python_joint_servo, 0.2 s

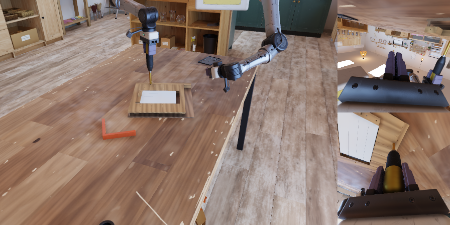R joints 62 69 -78 116 -105 82 -83, 428 -358 216, 0 0 -100, -76 -65 0, 36. L joints 37 11 -61 70 108 -88 82, 382 -52 101, -71 -62 -34, 66 -75 1, 3. Torso joints 416. Base. Camera 1742 -105 650, -85 -10 -51, -12 99 0
right.servo_j([1.089, 1.204, -1.368, 2.028, -1.841, 1.428, -1.456])
right.gripper.move(0.036)
left.servo_j([0.646, 0.196, -1.066, 1.215, 1.881, -1.542, 1.436])
left.gripper.move(0.003)
torso.move(0.416)
base.move(0.000, 0.000, 0.000)

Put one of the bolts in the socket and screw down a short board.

right.servo_j([1.081, 1.205, -1.370, 2.026, -1.842, 1.412, -1.458])
right.gripper.move(0.000)
left.servo_j([0.631, 0.152, -1.002, 1.074, 1.989, -1.593, 1.371])
left.gripper.move(0.005)
